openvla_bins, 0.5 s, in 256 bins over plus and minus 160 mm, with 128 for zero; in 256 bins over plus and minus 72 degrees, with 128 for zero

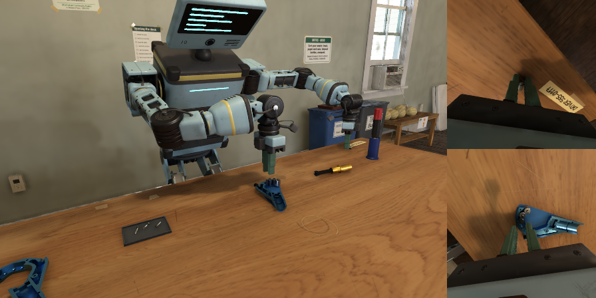R 149 67 838, 5 96 29, 41 25 -88, 19. L 589 -15 1207, 4 96 29, 53 -27 80, 13. Base. Camera 1143, -5 -95 -29

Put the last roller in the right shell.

115 103 119 135 129 122 60 123 116 121 127 129 129 0 128 128 128
